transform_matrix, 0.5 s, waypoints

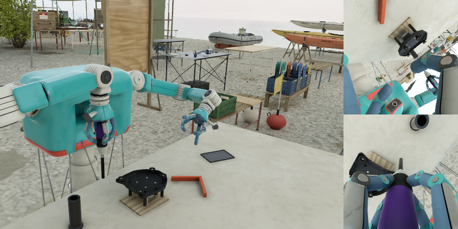R 331 -155 276, 1 1 -100, -95 32 -1, 28, tips 0 -22 120, 20 0 119, 0 19 119, -21 0 120. L 391 278 191, 0 -82 -57, 100 0 -1, 40, tips 0 27 111, 96 0 108, 0 -27 111, -94 0 111. Base. Camera 1049 -732 675, -57 76 -32, 79 61 5
right matrix: -0.324 -0.946 0.013 0.331 -0.946 0.324 0.009 -0.155 -0.013 -0.009 -1.000 0.276; gripper: 0.028; thumb: 0.000 -0.022 0.120; index: 0.020 0.000 0.119; middle: 0.000 0.019 0.119; ring: -0.021 0.000 0.120
left matrix: -0.004 1.000 -0.004 0.391 0.567 -0.001 -0.824 0.278 -0.824 -0.005 -0.567 0.191; gripper: 0.040; thumb: 0.000 0.027 0.111; index: 0.096 0.000 0.108; middle: 0.000 -0.027 0.111; ring: -0.094 0.000 0.111
base: 0.000 0.000 0.000

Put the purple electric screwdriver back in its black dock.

right matrix: 0.012 -1.000 0.009 0.324 -1.000 -0.012 0.013 -0.256 -0.013 -0.009 -1.000 0.274; gripper: 0.013; thumb: 0.000 0.002 0.105; index: -0.013 -0.001 0.095; middle: 0.000 -0.014 0.095; ring: 0.013 -0.001 0.094
left matrix: -0.003 1.000 -0.001 0.390 0.569 0.001 -0.822 0.279 -0.822 -0.003 -0.569 0.191; gripper: 0.039; thumb: 0.000 0.026 0.111; middle: 0.000 -0.026 0.111; ring: -0.097 0.000 0.108
